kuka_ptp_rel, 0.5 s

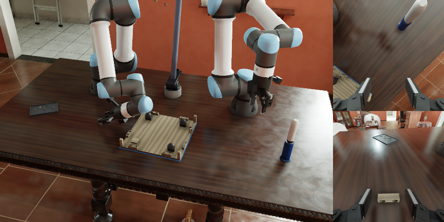R joints 30 25 116 94 132 -32, 388 -267 46, -14 -85 -50, -99 16 0, 62. L joints -26 -13 109 96 90 -76, 469 469 296, -1 0 -100, 77 64 -1, 63. Camera 1724 401 1075, -80 -20 -56, -25 97 1

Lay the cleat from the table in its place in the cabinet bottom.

R: PTP_REL {A1 0.47, A2 0.16, A3 0.17, A4 0.30, A5 0.45, A6 -0.32}
